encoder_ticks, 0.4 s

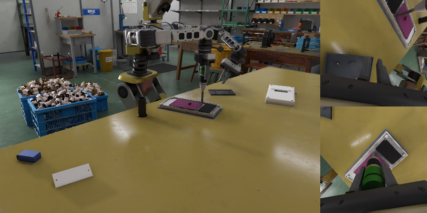R joints 96 42 -92 98 -86 92 -4, 462 -181 166, 1 -1 -100, 87 -50 1, 37. L joints 89 31 -107 75 -45 64 -27, 479 62 89, -24 -58 -78, -75 -40 53, 15. Torso joints 345. Base. Camera 955 -1370 490, -50 79 -36, 85 53 0
3144,2528,1002,3162,1074,3093,1999,37,3066,2398,835,2898,1534,2779,1740,15,345,0,0,2048

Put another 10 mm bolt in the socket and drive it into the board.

3138,2528,1000,3161,1072,3087,1998,27,3127,2357,762,2877,1485,2803,1911,13,345,0,0,2048
